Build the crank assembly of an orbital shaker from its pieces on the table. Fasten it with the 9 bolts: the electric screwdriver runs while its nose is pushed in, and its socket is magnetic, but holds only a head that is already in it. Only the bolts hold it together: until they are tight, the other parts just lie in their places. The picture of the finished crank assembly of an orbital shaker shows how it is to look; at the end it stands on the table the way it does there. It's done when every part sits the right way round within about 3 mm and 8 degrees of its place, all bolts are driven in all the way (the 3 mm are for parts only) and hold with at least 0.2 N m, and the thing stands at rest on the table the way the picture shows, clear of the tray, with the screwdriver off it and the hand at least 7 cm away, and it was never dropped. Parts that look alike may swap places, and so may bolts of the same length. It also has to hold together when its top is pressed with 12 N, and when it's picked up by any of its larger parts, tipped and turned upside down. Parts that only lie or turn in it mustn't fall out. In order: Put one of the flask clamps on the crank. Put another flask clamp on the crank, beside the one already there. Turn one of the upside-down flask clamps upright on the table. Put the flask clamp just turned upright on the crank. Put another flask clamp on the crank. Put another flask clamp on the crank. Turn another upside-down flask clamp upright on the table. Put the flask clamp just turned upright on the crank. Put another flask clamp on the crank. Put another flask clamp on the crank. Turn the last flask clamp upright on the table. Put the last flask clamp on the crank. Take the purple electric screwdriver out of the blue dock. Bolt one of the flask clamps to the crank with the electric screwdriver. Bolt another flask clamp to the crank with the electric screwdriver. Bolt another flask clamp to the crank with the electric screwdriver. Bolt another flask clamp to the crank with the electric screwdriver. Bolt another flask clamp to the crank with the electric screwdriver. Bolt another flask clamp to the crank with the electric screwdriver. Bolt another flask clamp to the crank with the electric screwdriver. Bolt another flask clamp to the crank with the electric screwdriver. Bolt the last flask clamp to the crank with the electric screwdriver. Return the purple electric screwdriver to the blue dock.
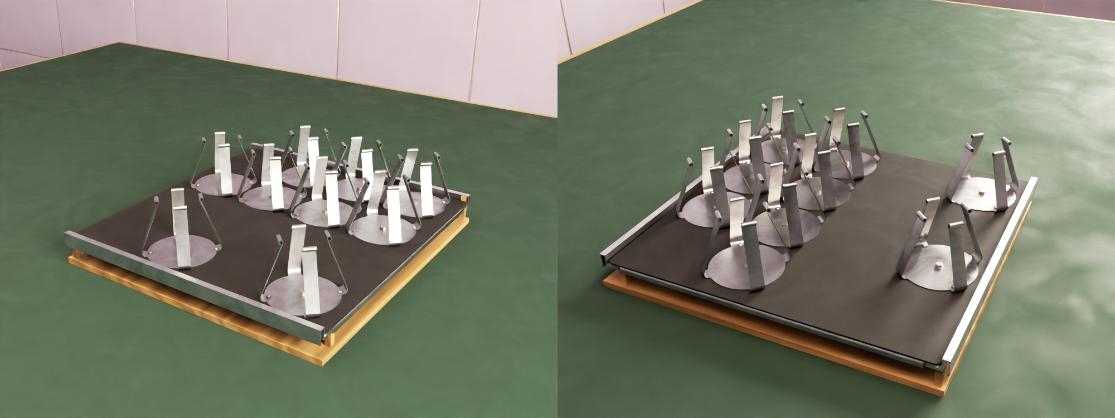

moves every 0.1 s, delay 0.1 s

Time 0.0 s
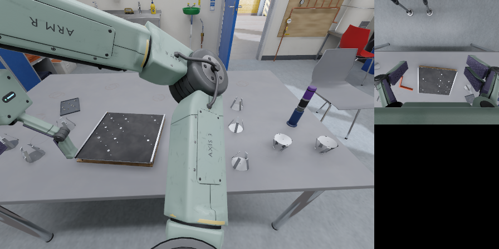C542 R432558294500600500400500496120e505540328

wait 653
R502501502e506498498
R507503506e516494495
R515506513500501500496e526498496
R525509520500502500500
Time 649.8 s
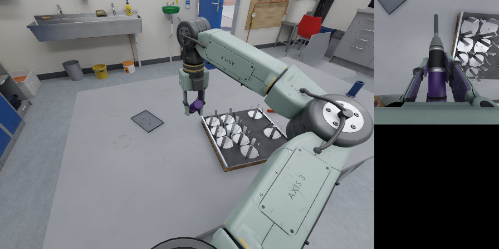C542 R505589370502600498595498532032e561552305

R495504510500482500500e494491503
R494503510501482500500
R494504512501481500500
R494504513500482500500
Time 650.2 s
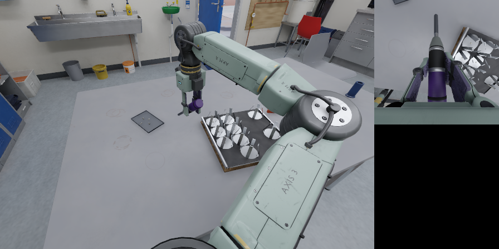C542 R503592374502600499582498557032e559551308

R493503514500482500500
R493504514501481500500
R493505514502481500500
R492505514502482500500
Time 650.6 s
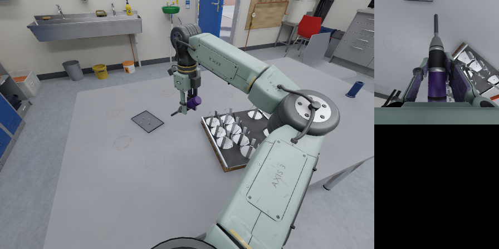C542 R501594380503600500563499577032e555554312

R492505515502482500500
R491505516502481500500
R491505515503482500500
R491504514505482500500
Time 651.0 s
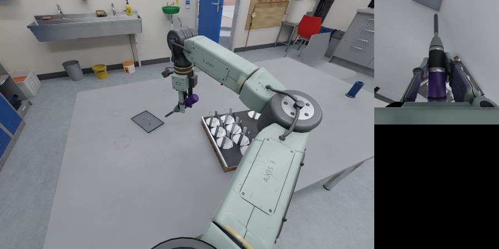C542 R497597387502600503540497592032e551556316

R491502514505482500500
R492503513505482501500
R490504513506482501500
R491505513506482502500
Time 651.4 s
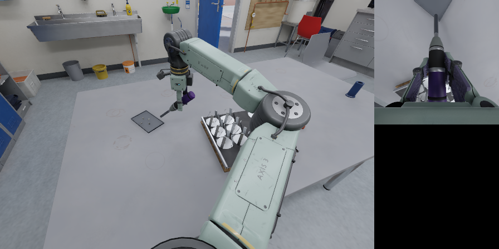C542 R493599393500600509514491599032e549558319

R490504512506483502500
R490505514506483503500
R490505514506483504500
R490505515506482504500
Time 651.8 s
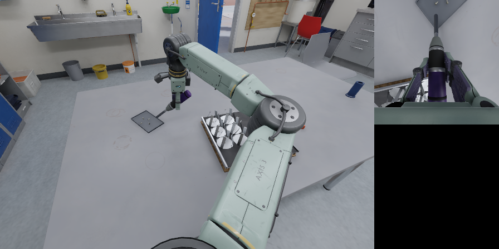C542 R489602398494598517488482598032e548562320

R490505513507483505500
R490506513507483506500
R490507514506483506500
R489506513506484506500
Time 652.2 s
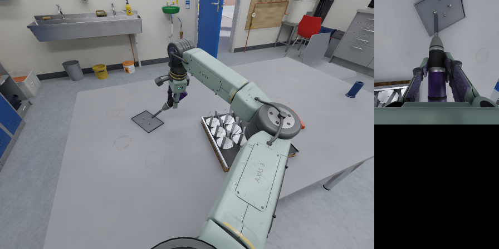C542 R485604404482596523465472589032e549568321

R488507512506484507500
R488508512506484508500
R488509513505484509500
R488508514506484509500
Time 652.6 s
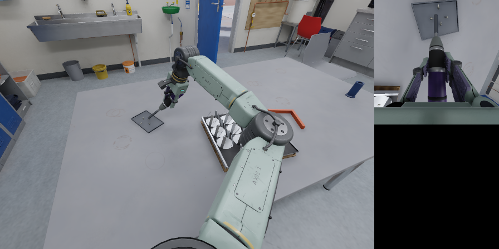C542 R480608410467591525448461576032e548575322

R489508513506485509500
R487509514505485509500
R487509512505486508500
R490513508504490506500
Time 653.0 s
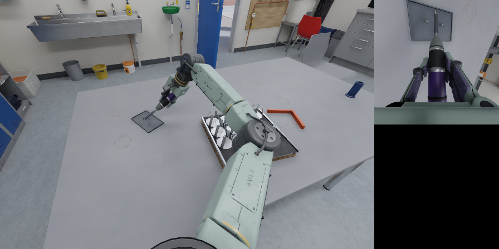C542 R474612416450584521438448559032e544583325

R495516505502494504500
R498515502
R499511500
R501505499
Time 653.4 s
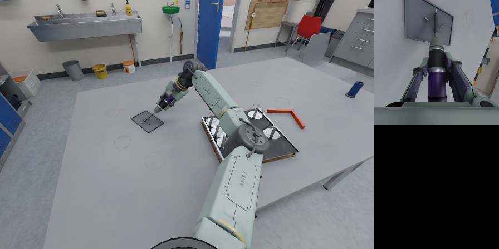C542 R471619419442579518436442550032e541589326

R501503500501500499500
hold
R500501500
hold
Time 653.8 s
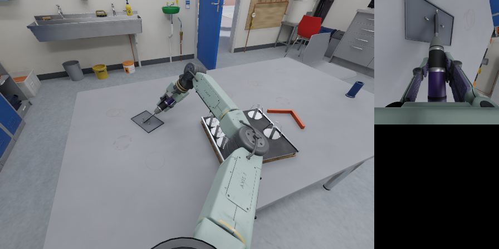C542 R471620419440578518437441550032e541590326

hold
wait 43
R498501500501499498500
R496501501501498498500
R496501500
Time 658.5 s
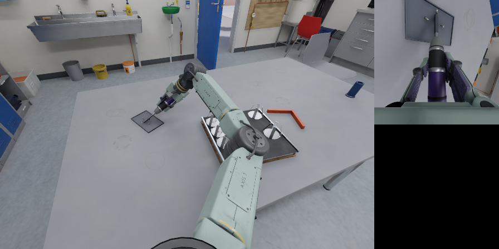C542 R471620419441578518437441550032e541590326

R498501499
R499501498
R498501498
R497501499
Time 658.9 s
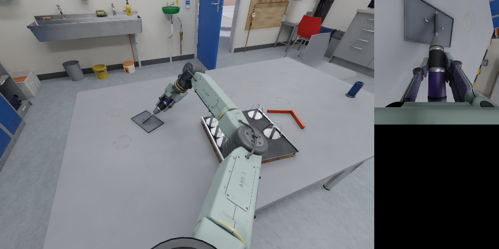C542 R470620418440579517436441549032e540590326

R497501499
R498501499
R498501499
R498501499
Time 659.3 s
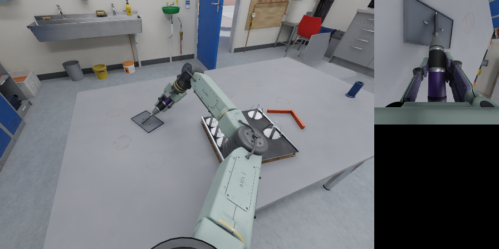C542 R469620418441579517436441549032e541590326

R497501499
hold
R498500500
R499500499
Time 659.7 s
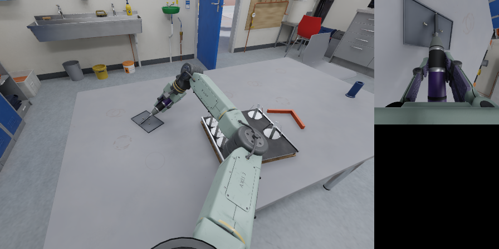C542 R468620417441579517436441549032e541590326

R499499499
hold
hold
hold
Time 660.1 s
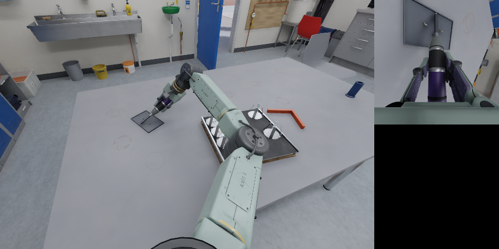C542 R468619417441579517436441549032e541590326

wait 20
R499499500
R501493501
R505485502501499498500
R514473502503498495500
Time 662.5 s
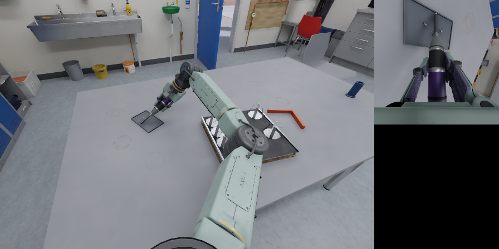C542 R468618417442580517435442549032e541589326

R524466501505497491500
R534464501507496488500
R538466500508494486500
R540467498509494485500
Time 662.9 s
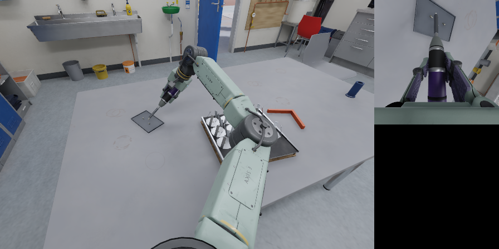C542 R480605417453586521424449540032e543579325

R538468496509495485500
R538469496509495485500
R536470495509494485500
R535472495509494485500
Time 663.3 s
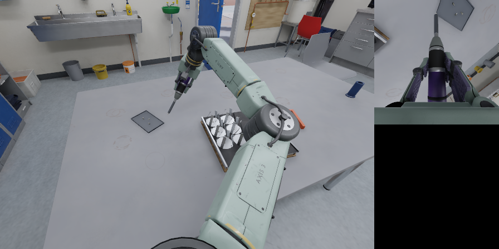C542 R496591416471591530411462527032e549568321

R534472494509494484500
R534474493508495485500
R536475491509495485500
R541479488511495487500e526494474
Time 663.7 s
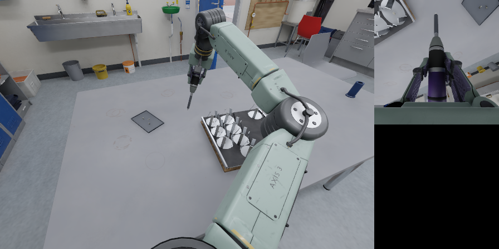C542 R511580413489591540403481516032e555558314

R546482486513495489500
R550488485514495492500
R551493484515495495500
R551497484515496496500
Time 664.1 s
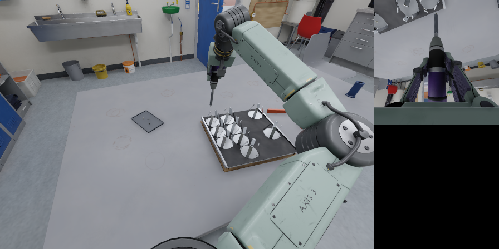C542 R531574407499582558400495506032e568558300

R546503485514497497500
R533517489510498498500
R518529493506498499500
R507532498
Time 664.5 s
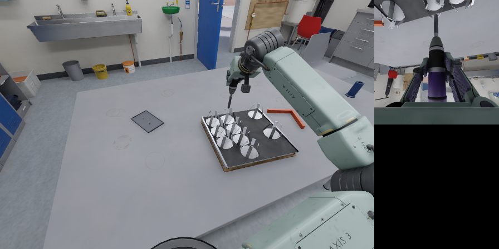C542 R548578402499570572400498501032e581568282

R502527499
R499518499
R500509499
R500505499
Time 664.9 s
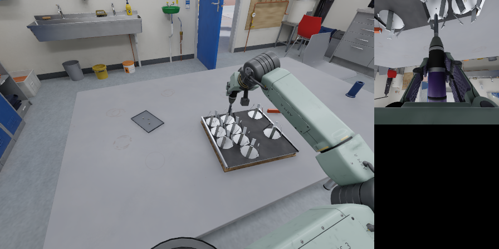C542 R549589401499569572400498500032e583576278

R500503499
hold
hold
hold
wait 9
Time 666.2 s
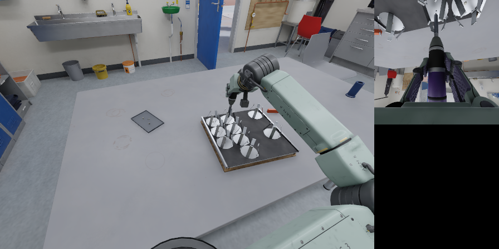C542 R549590401499569572400498500032e583576278

hold
hold
hold
hold
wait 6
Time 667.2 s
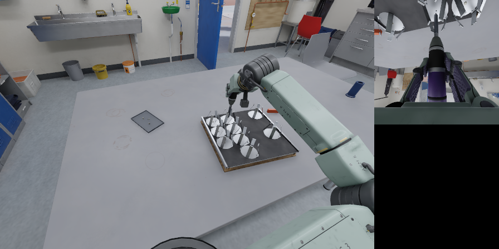C542 R549590401499569572400498500032e583576278

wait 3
R500500499
R500502499
R499504499
R499504499e500505501
R500503499
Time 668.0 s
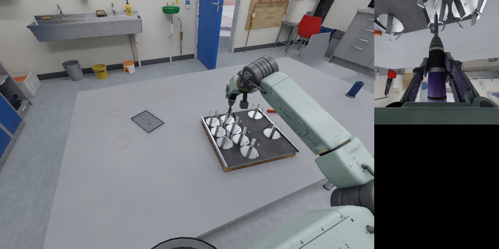C542 R549591401499569572400498500032e583577278

R500502499
R500502499
R500500500
hold
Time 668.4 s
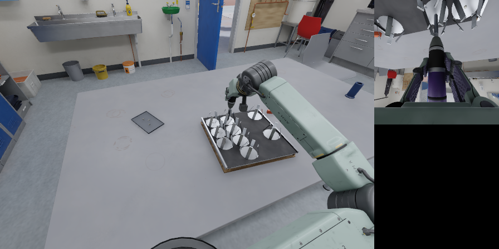C542 R549594401499569572400498500032e583580278

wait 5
R499501499
R499504499
R500505500
R500506500
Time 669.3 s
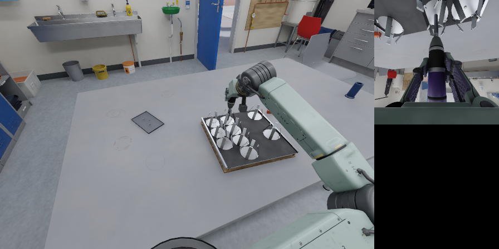C542 R548594401499569572400498500032e583581278

R500507501
R500507500
hold
hold
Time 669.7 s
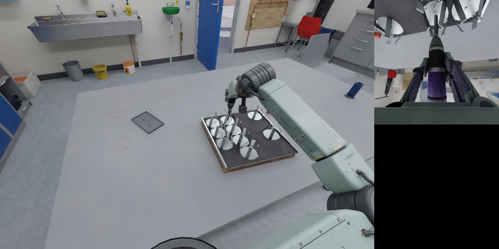C542 R548595401499569573400498500032e583581278

R500505501
hold
R500505502
R499505502
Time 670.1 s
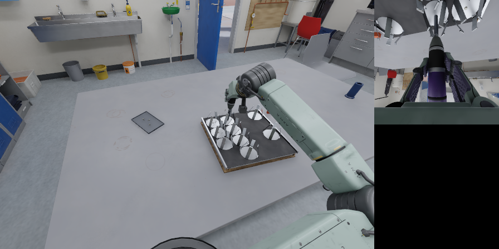C542 R549595401499569573400498500032e583581278

R498505501
hold
hold
R499505500
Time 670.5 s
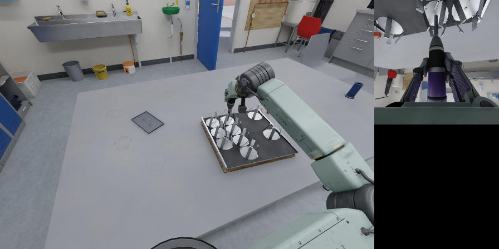C542 R548595401499569572400499500032e583581278

hold
R500505500
hold
R501505500
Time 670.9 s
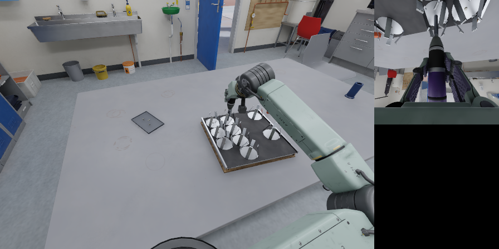C542 R548596401499569573400499500032e583581278

hold
R500505501
R500506502
R499506502
